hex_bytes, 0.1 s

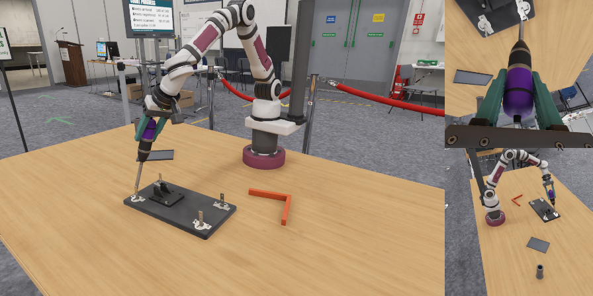R -222 272 756, -49 82 29, -77 -26 -58, 36. Camera 1232, 0 38 93, 100 0 0

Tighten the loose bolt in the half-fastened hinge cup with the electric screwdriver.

8218437B98B38287A1AC9
